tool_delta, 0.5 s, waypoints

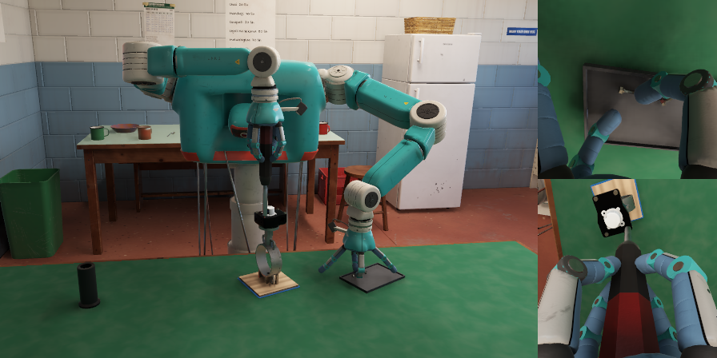R -5 247 1089, 2 100 0, -51 1 -86, 21, tips 0 -17 123, 18 0 122, 0 18 122, -16 0 123. L 237 573 1145, 0 100 0, 0 0 100, 21, tips 0 17 111, 93 0 111, 0 -17 111, -96 0 108. Base. Camera 587, 0 27 96, 100 -1 0

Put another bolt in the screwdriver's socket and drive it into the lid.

R499500507500499500485t499520488i471507481m500469479r529507481 L500500500500500500501t500501500i503500497m500500500r501500501 B500500500
